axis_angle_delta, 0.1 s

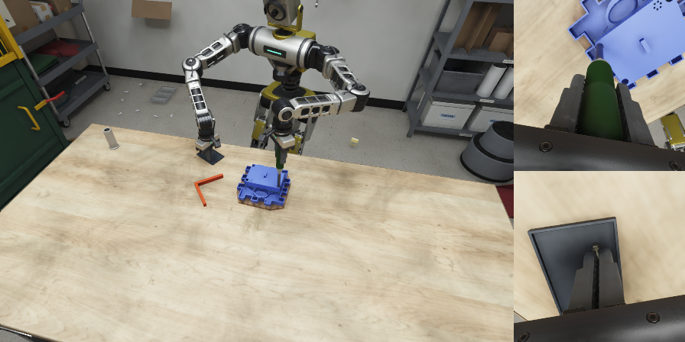R 495 -99 15, 0 0 -100, 100 -3 0, 3. L 503 287 225, -1 1 -100, -50 -86 0, 30. Base. Camera 1228 693 983, -58 -41 -71, -58 82 0

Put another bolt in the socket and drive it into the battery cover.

right position: 0.0 0.0 0.0; gripper: 0.0
left position: 0.0 0.0 -0.6; gripper: 0.0
base: 0.0 0.0 0.0
